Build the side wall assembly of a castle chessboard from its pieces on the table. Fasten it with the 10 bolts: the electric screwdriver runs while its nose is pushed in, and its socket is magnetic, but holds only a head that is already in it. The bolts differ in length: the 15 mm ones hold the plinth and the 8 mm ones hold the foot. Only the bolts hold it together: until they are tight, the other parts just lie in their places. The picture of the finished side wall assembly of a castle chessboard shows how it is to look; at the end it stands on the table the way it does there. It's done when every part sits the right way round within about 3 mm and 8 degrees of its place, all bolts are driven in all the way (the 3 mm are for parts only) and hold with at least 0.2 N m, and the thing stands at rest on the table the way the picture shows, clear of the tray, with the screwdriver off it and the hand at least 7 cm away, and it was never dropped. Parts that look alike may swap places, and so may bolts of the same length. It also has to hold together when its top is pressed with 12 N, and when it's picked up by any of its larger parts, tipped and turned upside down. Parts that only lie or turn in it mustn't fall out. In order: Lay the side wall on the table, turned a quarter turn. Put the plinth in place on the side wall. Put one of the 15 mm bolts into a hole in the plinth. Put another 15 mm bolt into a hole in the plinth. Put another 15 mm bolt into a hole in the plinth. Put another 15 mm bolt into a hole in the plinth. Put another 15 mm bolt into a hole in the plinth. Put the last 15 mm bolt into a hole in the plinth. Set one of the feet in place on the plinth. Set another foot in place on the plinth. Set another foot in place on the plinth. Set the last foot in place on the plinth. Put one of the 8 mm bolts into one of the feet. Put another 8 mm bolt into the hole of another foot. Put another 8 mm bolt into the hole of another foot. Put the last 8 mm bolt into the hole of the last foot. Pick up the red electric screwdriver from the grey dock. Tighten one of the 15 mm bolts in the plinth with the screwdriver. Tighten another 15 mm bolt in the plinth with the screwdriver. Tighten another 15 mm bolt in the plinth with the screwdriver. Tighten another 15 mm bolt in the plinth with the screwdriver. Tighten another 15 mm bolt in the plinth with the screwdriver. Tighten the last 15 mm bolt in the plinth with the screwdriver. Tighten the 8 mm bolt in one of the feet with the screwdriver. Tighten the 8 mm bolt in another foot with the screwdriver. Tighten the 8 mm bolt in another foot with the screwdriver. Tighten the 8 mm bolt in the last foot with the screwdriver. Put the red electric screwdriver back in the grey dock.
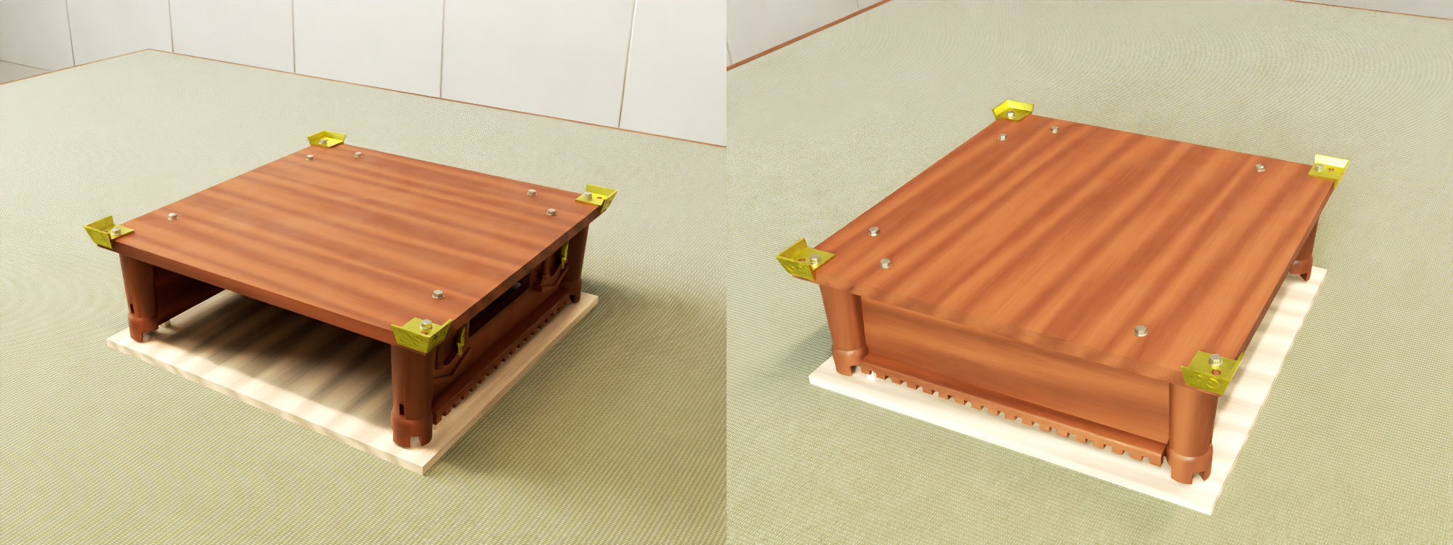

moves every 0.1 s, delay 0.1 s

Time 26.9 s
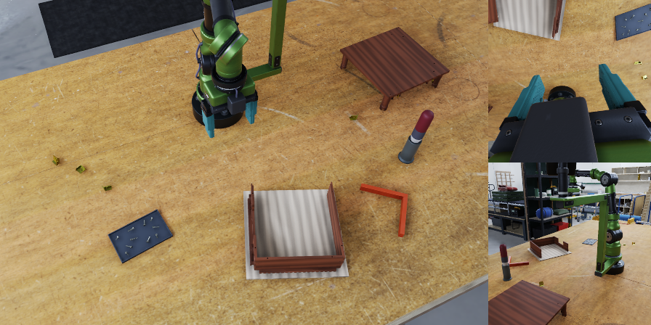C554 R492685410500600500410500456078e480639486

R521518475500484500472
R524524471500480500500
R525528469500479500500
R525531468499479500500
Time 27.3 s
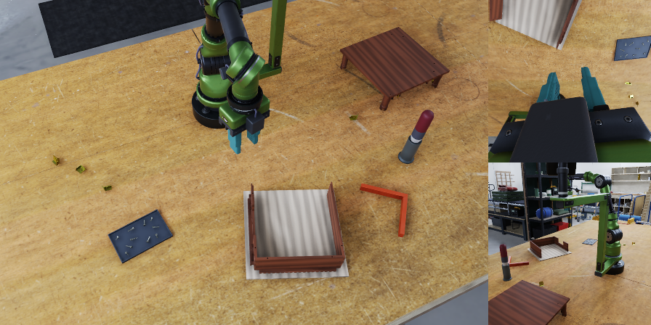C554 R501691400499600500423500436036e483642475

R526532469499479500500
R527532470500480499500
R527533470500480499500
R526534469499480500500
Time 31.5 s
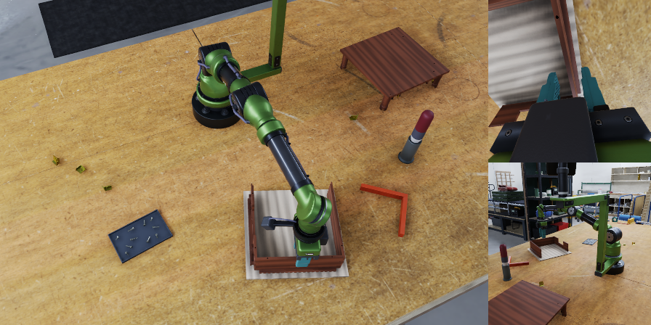C554 R535749362500600500504500400036e503687432

R500524500
R500521499
R500517500
R500512500
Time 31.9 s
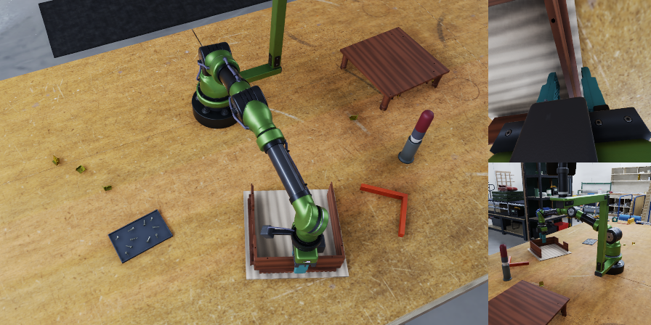C554 R535759362500600500504500400036e503690431

R500508500
R500505500
hold
hold
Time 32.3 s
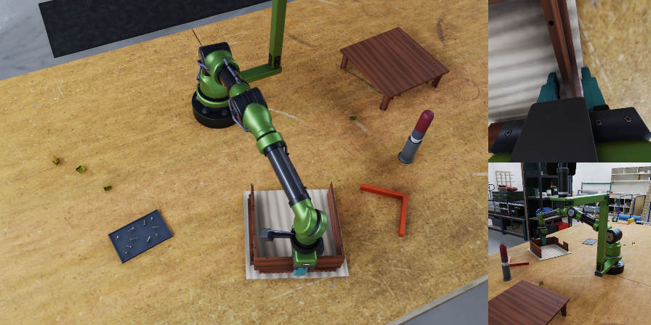C554 R535762362500600500504500400036e503691431

R500500500500500500464
hold
hold
hold
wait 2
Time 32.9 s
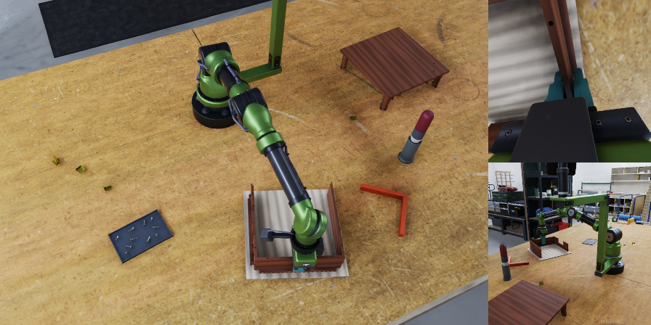C554 R535762362500600500504500400010e502691431

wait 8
R500497500
R500494500
R500487499
R500482501
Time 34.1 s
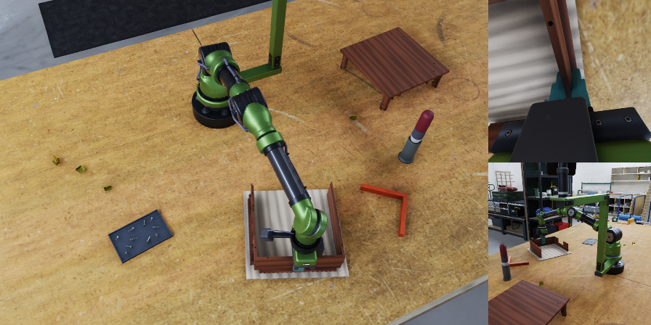C554 R535762361500600499504499400011e502690431

R500479504502498500500
R501480507502495500500
R502485512501489500500
R504490518501484500500
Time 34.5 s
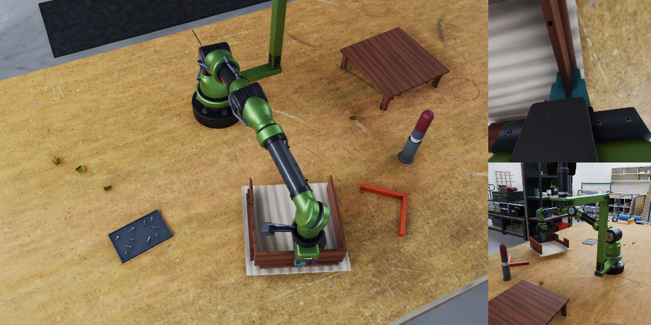C554 R535754363499600500508500400011e502687433

R504494522502481500500
R504496524502479500500
R504497524502478500500
R505497523501478500500
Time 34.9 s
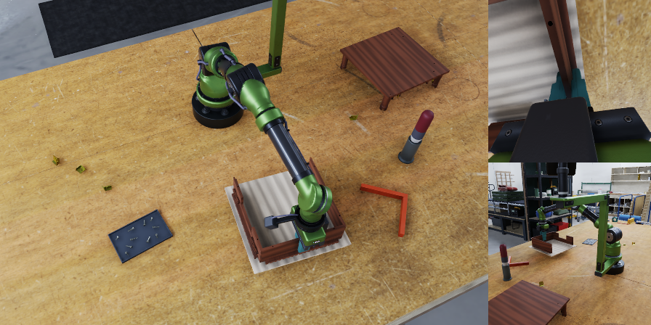C554 R536751371500600499535500406011e500676437

R505499523501478500500
R505499524502479500500
R504499524502479501500
R505499524501478501500
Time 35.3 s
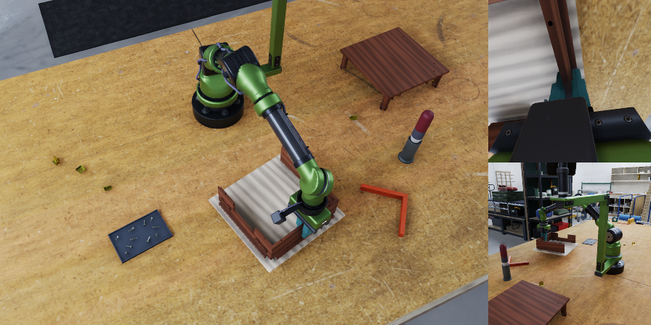C554 R539751381501600499565499424011e497668442

R505499524501478501500
R504498524501479501500
R504499524501479501500
R504500524501478501500
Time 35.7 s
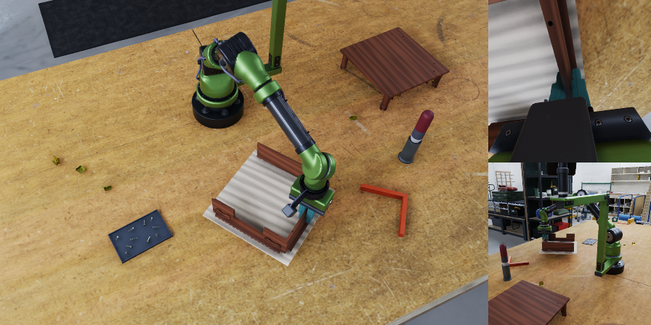C554 R541751391500600499586499449011e495662446

R504500523501478501500e494493506
R504500523501478501500
R504501523501479501500
R504503523501480502500
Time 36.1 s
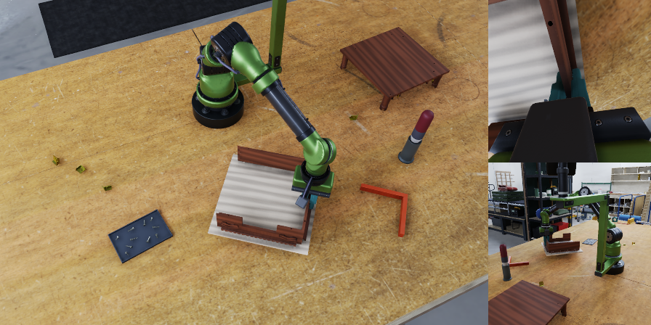C554 R542751401501600499598499481011e492659450

R503506518501484502500
R502510513501489501500
R500514507500494501500
R499515504
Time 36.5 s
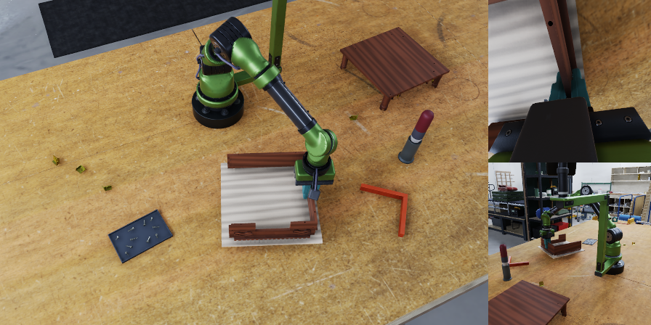C554 R544754409500600500600500506011e491657451

R500513502
R499510501500500502500
R499507500
R500504500
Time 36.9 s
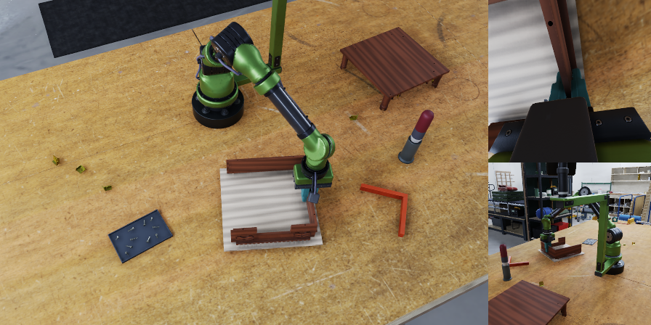C554 R544761410500600500600500508011e492659449

R500502500
R500501500
hold
hold
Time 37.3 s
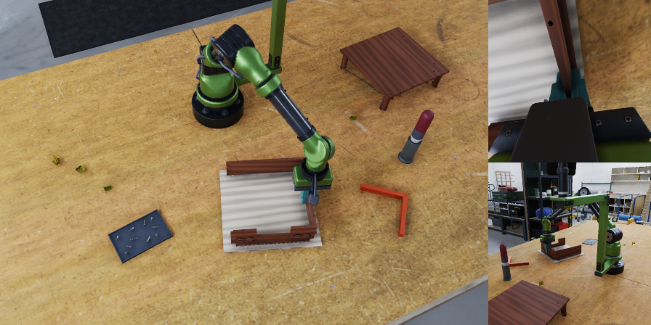C554 R544762410499600500600501508011e493660448

hold
hold
R500500500500500501519
R500501500500500500500
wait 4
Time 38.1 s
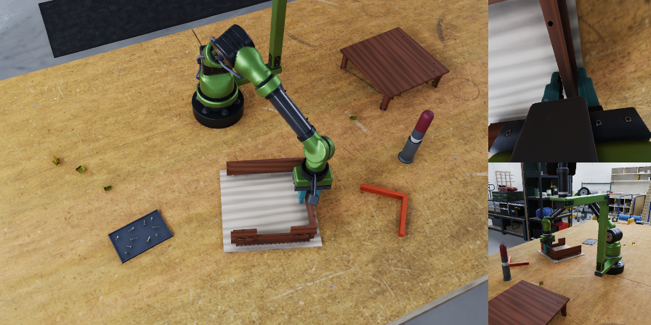C554 R544763410500600500600500508030e493660448

hold
R500499500
R500496500
R500490500
R500483500
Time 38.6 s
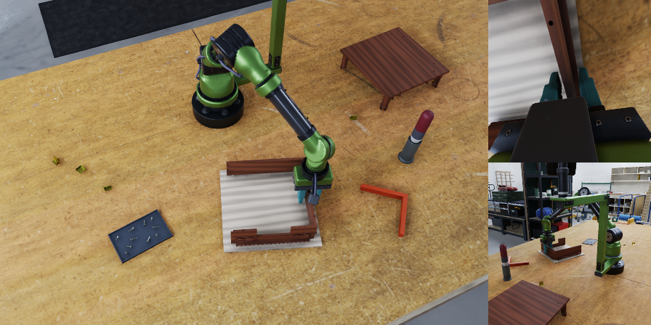C554 R544761410499600500600501508030e493660448

R500476500
R499471500
R500470499
R501474499
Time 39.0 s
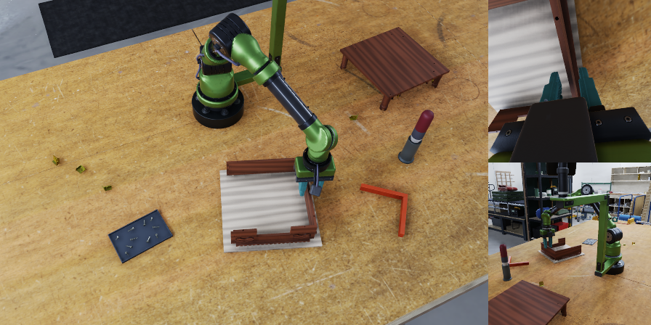C554 R544750410500600499600501508030e491656452

R500482500
R499490500
R500496500
R500499500
